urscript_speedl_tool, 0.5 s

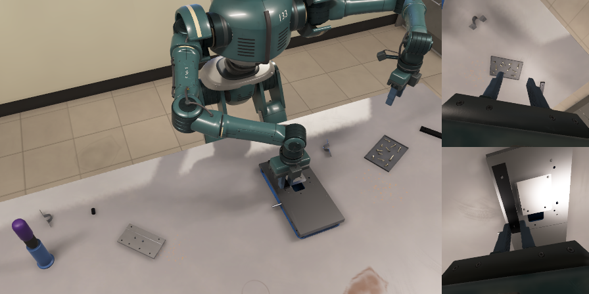R 198 1009 742, 0 100 0, 93 0 36, 20. L 568 881 996, -1 100 0, 71 0 71, 50. Base. Camera 1091, 0 75 66, 100 0 0

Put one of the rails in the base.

speedl(in_tool([0.000, 0.000, 0.001, 0.00, 0.00, 0.00]), a=5) # right
rq_move(254) # right
speedl(in_tool([-0.097, 0.153, 0.147, 0.01, 0.00, -0.23]), a=5) # left
rq_move(140) # left
set_base([0.000, 0.000, 0.000])
